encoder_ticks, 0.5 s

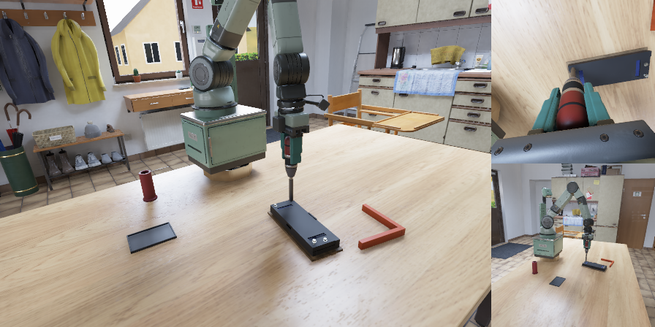R joints -23 33 -24 127 31 26 76, 377 -11 930, 0 1 -100, 98 -22 0, 35. Camera 888 -491 1195, -78 50 -37, 56 82 -6
1791,2418,1775,3490,2400,2349,2916,35

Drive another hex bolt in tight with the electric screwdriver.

1802,2425,1788,3495,2412,2334,2906,0
